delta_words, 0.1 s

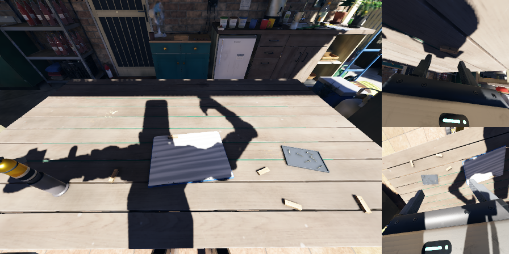R 294 41 156, 0 100 1, -100 0 2, 110. L -664 431 216, -30 72 63, -90 1 -44, 64. Base. Head 1 47. Camera 478, 0 73 68, 100 0 0

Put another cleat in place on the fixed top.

R down 1 tipaway 0 L left 3 down 1 near 2 tipleft 1 B500500500
